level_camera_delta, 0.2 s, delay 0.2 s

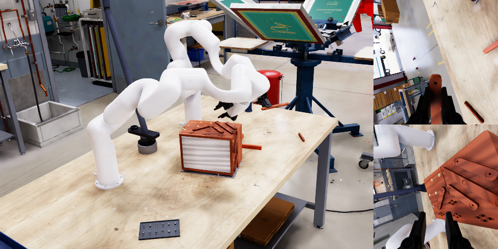R 108 608 1562, -52 60 60, 39 80 -46, 30. L 342 681 1806, 31 61 -73, -24 79 56, 16. Camera 907, -3 39 92, 100 7 0

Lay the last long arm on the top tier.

R507487487518530511500 L428459442477523493484
